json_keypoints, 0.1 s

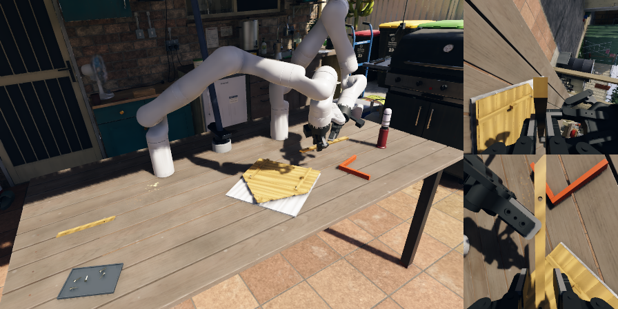R 486 189 163, -34 35 -87, 86 -26 -44, 29. L 485 266 170, 41 -78 -48, 35 -36 87, 9. Camera 1196 -535 641, -80 39 -46, 47 88 -7
{"right": {"points": [527.7, 147.0, 267.8, 465.4, 195.4, 174.2, 507.4, 182.7, 152.4]}, "left": {"points": [436.5, 359.4, 227.8, 490.2, 261.1, 182.3, 480.2, 271.5, 157.2]}}

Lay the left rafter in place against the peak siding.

{"right": {"points": [527.7, 146.9, 267.9, 477.8, 191.6, 167.8, 495.0, 186.4, 158.9]}, "left": {"points": [436.5, 359.4, 227.8, 488.7, 262.7, 178.4, 481.7, 269.9, 161.1]}}
